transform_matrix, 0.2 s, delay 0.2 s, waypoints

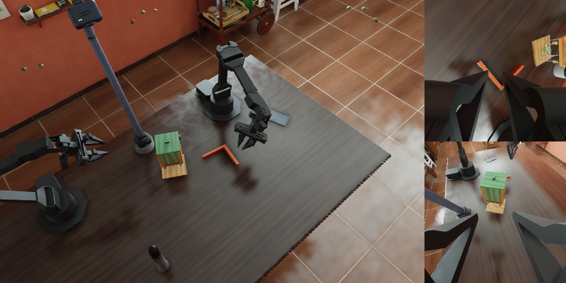R 136 -195 323, 20 75 -63, 97 -25 1, 50. L 393 300 150, -16 -42 -89, -72 -57 40, 20. Camera 941 -272 1317, -46 34 -82, 63 77 -3
right matrix: 0.151 0.969 0.197 0.136 0.609 -0.248 0.754 -0.195 0.779 0.006 -0.627 0.323; gripper: 0.050
left matrix: 0.675 -0.719 -0.164 0.393 -0.706 -0.567 -0.424 0.300 0.212 0.402 -0.891 0.150; gripper: 0.020

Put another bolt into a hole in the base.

right matrix: 0.151 0.969 0.195 0.136 0.612 -0.247 0.752 -0.195 0.777 0.006 -0.630 0.323; gripper: 0.051
left matrix: 0.761 -0.626 -0.170 0.400 -0.634 -0.663 -0.398 0.331 0.137 0.411 -0.901 0.142
